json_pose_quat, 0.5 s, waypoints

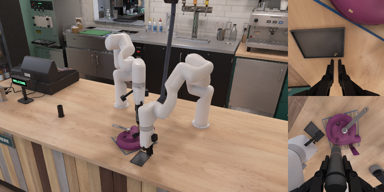R 453 24 253, 2 0 -100, -73 -68 -1, 32. L 550 143 50, 2 13 -99, -99 14 0, 10. Camera 1584 590 962, -81 -38 -44, -43 90 0
{"right": {"position": [0.453, 0.024, 0.253], "rotation": [0.002, -0.917, 0.398, -0.009], "gripper": 0.032}, "left": {"position": [0.550, 0.143, 0.050], "rotation": [0.052, -0.653, 0.754, 0.044], "gripper": 0.010}}

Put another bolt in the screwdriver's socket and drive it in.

{"right": {"position": [0.457, 0.023, 0.239], "rotation": [0.001, -0.917, 0.398, -0.009], "gripper": 0.001}}
